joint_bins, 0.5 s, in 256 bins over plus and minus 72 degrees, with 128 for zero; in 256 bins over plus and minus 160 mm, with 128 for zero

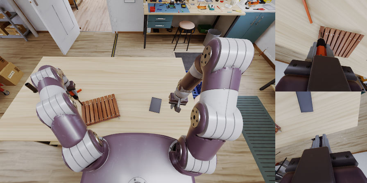R joints 7 24 16 126 1 14 -2, 352 -219 1054, -1 1 -100, -11 -99 0, 12. L joints 37 58 23 51 0 47 -18, 474 503 978, -2 -1 -100, 34 -94 0, 31. Torso joints 867. Base. Camera 15 5 1730, 55 1 -83, 2 -100 0

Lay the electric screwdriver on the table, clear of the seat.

128 128 128 128 128 128 128 32 128 124 128 130 128 130 128 0 128 128 128 128
